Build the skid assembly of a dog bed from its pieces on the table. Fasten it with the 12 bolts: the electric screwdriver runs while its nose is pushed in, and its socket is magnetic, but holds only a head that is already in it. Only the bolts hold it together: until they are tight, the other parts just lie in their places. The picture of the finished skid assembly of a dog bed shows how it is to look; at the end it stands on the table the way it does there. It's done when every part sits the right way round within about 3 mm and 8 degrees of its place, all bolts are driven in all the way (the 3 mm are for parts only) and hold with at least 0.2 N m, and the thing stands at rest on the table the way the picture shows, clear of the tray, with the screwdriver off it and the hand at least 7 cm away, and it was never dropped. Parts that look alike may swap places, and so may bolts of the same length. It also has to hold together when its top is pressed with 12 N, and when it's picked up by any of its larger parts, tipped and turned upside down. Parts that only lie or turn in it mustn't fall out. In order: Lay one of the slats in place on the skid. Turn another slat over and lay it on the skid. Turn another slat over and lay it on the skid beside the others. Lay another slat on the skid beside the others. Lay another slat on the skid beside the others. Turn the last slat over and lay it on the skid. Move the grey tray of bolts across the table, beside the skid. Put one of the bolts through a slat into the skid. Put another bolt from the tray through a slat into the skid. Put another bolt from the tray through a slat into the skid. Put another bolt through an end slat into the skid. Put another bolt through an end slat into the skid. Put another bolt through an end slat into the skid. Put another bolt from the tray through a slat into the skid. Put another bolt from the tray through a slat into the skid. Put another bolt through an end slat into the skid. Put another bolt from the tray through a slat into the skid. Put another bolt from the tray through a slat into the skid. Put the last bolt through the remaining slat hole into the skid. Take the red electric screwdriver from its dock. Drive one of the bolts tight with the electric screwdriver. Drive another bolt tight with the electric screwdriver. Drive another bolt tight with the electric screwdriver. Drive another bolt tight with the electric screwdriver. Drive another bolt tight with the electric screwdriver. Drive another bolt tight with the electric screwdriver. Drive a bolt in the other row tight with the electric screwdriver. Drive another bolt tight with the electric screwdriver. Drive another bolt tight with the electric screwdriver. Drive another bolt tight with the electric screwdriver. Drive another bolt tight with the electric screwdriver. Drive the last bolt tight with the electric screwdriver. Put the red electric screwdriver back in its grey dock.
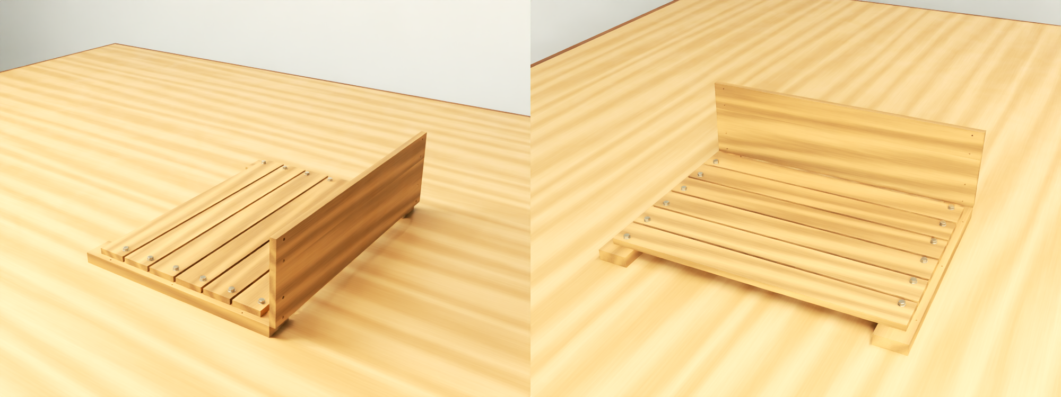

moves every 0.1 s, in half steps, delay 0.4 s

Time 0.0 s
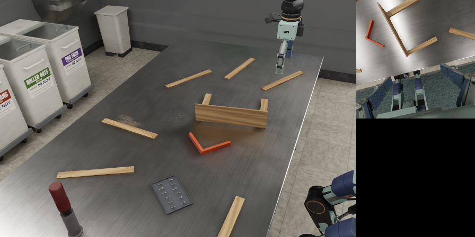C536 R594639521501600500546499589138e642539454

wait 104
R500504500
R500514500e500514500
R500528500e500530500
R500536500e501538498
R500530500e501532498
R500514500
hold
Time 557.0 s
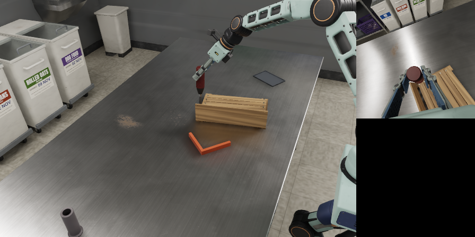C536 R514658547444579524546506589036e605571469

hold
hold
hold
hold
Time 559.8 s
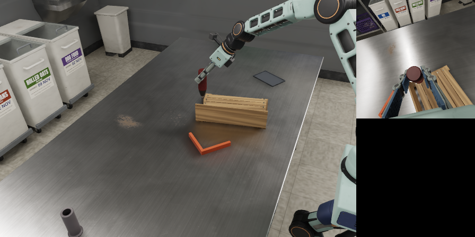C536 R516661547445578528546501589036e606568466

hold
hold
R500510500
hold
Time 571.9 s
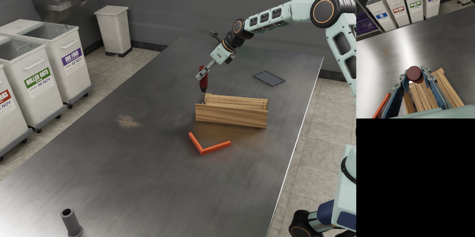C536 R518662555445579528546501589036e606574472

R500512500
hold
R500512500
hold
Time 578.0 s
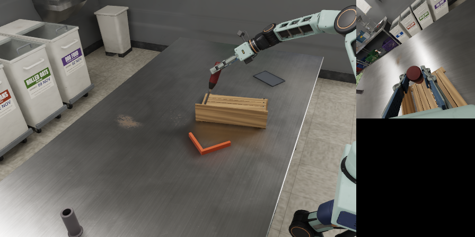C536 R534662565422561514540533585036e633590486

R463492490516500478500
R472494495514498484500
R486498497509498492500
hold
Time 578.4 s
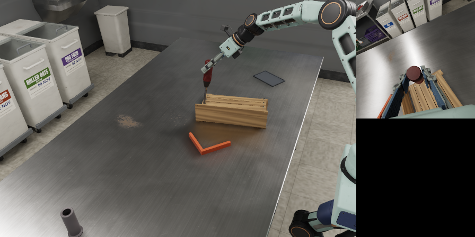C536 R522658563439575523546510588036e612578477

hold
hold
hold
hold
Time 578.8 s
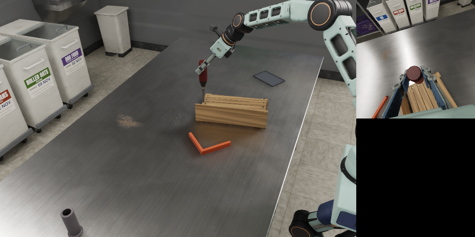C536 R518658562444578528546501589036e606577474

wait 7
R504500501
R507502504
R508502507
R507502504
R508506503
R506508502
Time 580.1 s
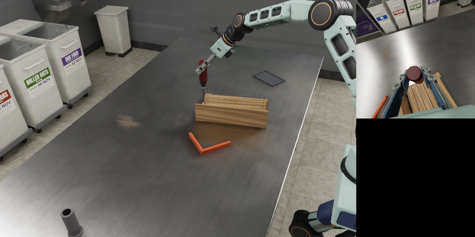C536 R518658562444578528546501589036e606577474

R502506501
R500504500
hold
R501504498
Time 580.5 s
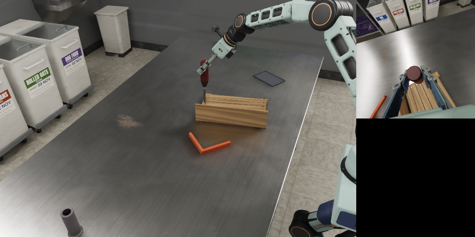C536 R520659563444578528546501589036e607578475

R501506498
R500508500
R500512500
R500514500
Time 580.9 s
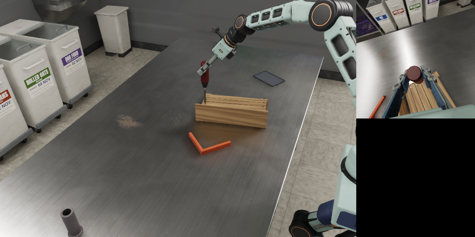C536 R520660564444578528546501589036e607578476

R500514500
hold
hold
R496512499
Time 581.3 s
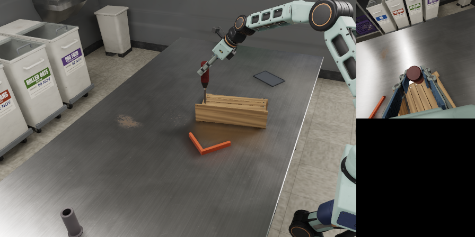C536 R520660563444578529546501589036e607578476

hold
R497512501
hold
R498510499
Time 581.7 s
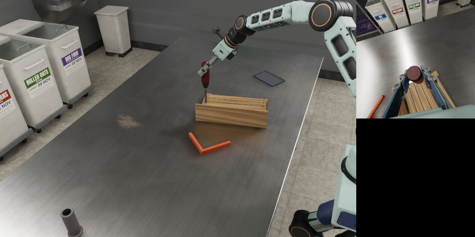C536 R521661564445578528546500589036e607578476

hold
R500512500
hold
R499512502
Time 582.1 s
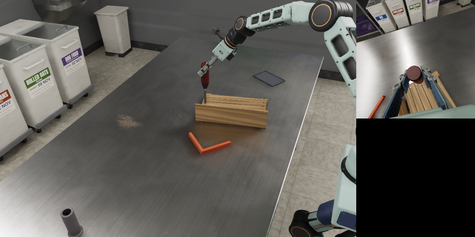C536 R520661563444578528546501589036e607578476

hold
hold
R500512500
hold
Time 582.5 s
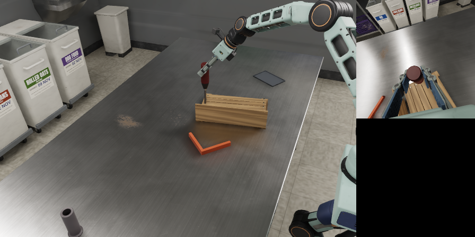C536 R520662563444578528546501589036e607578476

hold
hold
R500512500
hold
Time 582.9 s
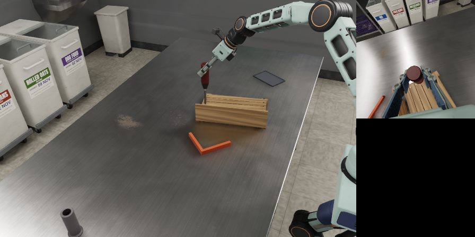C536 R520662564444578528546501589036e607579476

R499514502
hold
hold
R498514499
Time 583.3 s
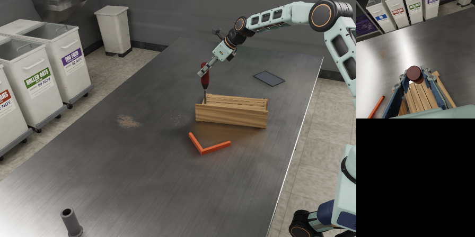C536 R520662563444578528546501589036e607579476

hold
hold
hold
hold
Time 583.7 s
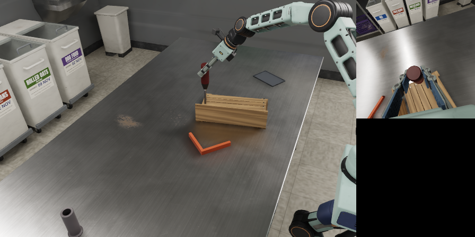C536 R520662564444578528546501589036e607579476

R500514500
hold
hold
R499514502
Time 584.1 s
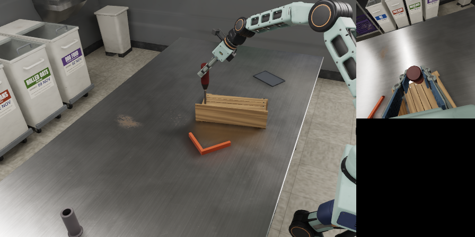C536 R520662563444578528546501589036e607579476

hold
R498516499
hold
hold
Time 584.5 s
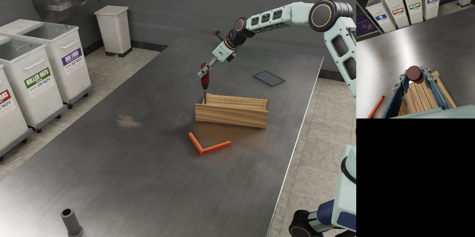C536 R520663563444578528546501589036e607579476

hold
hold
hold
hold
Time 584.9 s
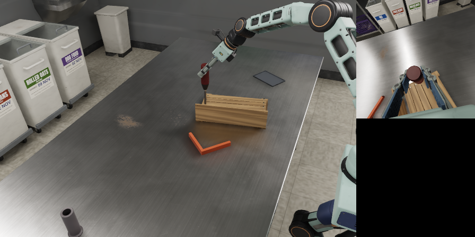C536 R520663563444578528546501589036e607579476

hold
hold
hold
hold
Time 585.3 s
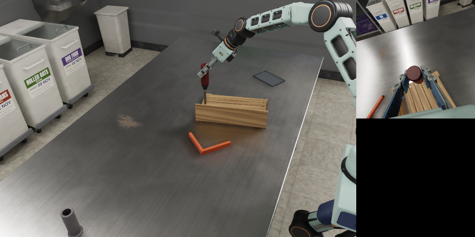C536 R520663563444578528545501589036e607579477

R501512503
R507502504496500505500
R516496510492500510500
R530500518489500520500
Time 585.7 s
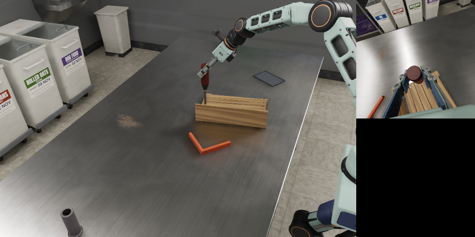C536 R520663563444578528546501589036e607579476

R539508523485500525500
R544510525483500526500
R544512525483500526500
R545516523485502527500
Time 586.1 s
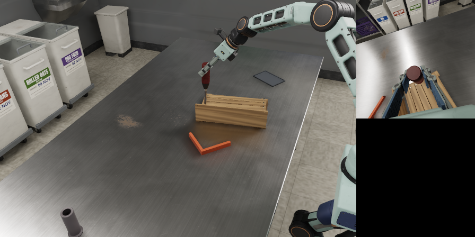C536 R523662565440576526546506589036e614581480

R541514522485500525500
R532508517488500517500
R521500511492500510500
R511494504
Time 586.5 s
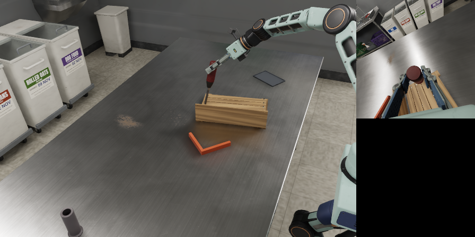C536 R532664570425564517542526587036e628592488

hold
hold
hold
hold
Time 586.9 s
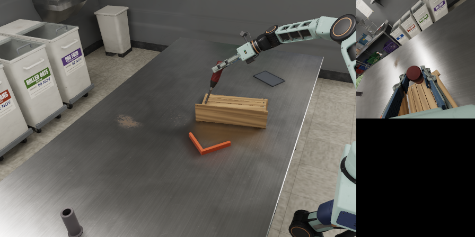C536 R539665574418555513538537585036e633598491

hold
R500498500499500502500
hold
R503498499
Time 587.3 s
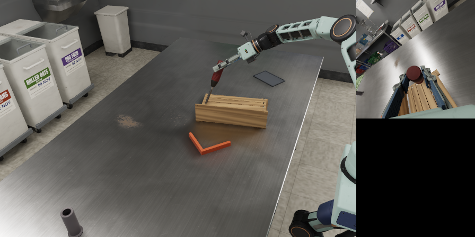C536 R538665574418556513538537585036e633598490

hold
hold
R500498500
hold
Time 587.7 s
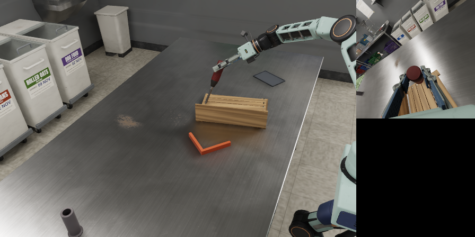C536 R538665574418555513538538584036e633598491

hold
R500494500
R501488498
R489482496503500492500
R471478492508502482500
R455474489513502473500
R453476489515500469500
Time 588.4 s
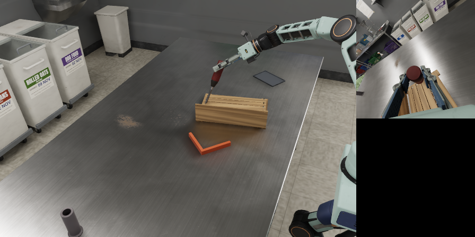C536 R538665574418555513538538584036e633598491

R453478490516500470500
R453482490518500472500
R459486490518500477500
R468494494516500482500
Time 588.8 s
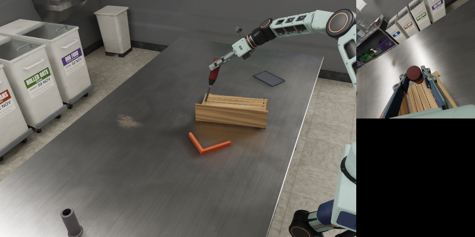C536 R532660572427566517543525586036e621588486

R480498496510498489500
hold
hold
hold
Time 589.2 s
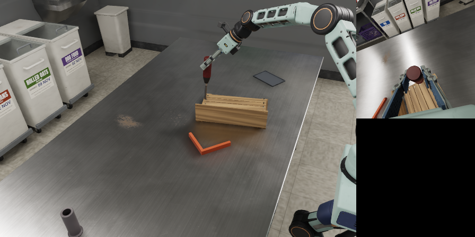C536 R522657570441576527546505588036e608582479

hold
hold
hold
hold
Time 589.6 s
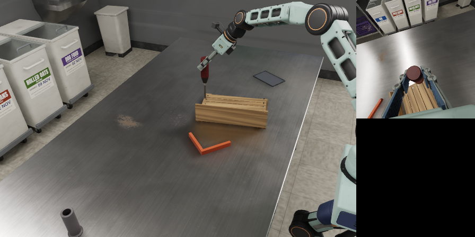C536 R521657570443577528546501589036e607582479

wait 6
R504500501
R508502503
R509504503
R509504503
R507506504
R505506504
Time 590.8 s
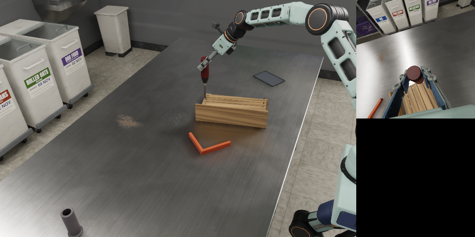C536 R521658570443577528546501589036e607582479

R503506503
hold
R500504500
R503504499
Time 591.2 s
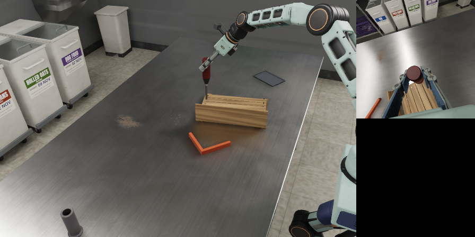C536 R523660571443577528546501589036e608583480

R503506499
R502506501
R500508500
R500510500
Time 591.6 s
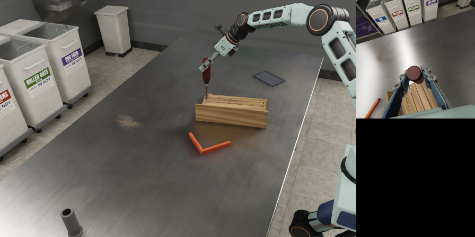C536 R523660572443577528546501589036e608584480

R500512500
hold
hold
R500510500
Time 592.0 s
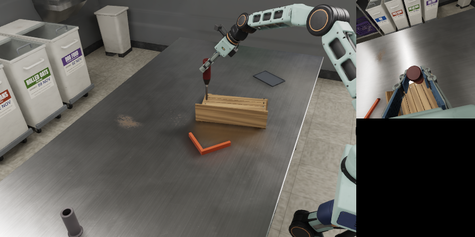C536 R523661572443577528546501589036e608584480

hold
R500512500
hold
hold
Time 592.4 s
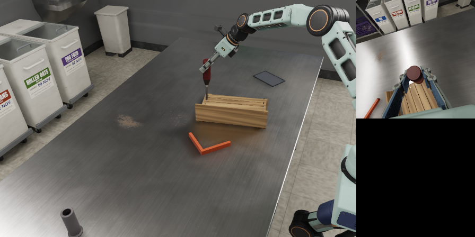C536 R523661572443577528546501589036e608584480

hold
hold
R500512500
hold
